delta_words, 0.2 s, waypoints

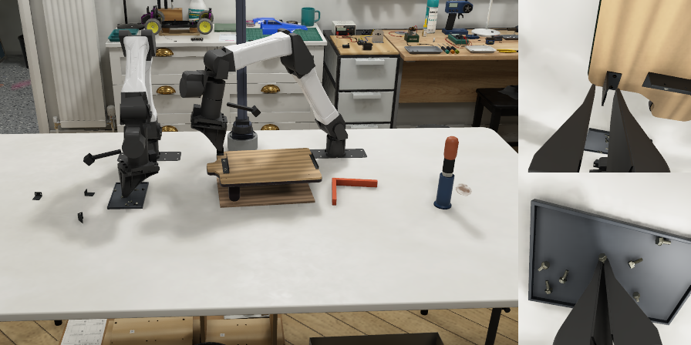R -372 820 1523, -3 100 -1, -48 0 88, 2. L -110 725 1641, -18 98 -2, 12 0 -99, 18. Camera 835, 0 44 90, 100 0 0

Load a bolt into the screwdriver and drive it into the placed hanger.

R right 0 close 2 L up 7 tipaway 0
